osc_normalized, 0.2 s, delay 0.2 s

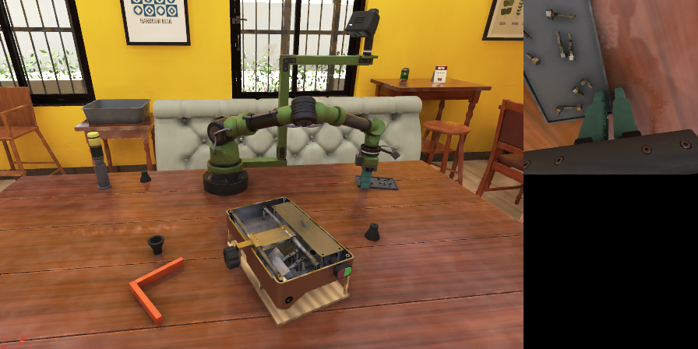R 74 519 15, 0 0 -100, 96 -28 0, 13. Camera 1075 -6 535, -90 12 -42, 13 99 1

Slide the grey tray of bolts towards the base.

[0.000, 0.000, 0.000, 0.000, 0.000, 0.000, 1.00]
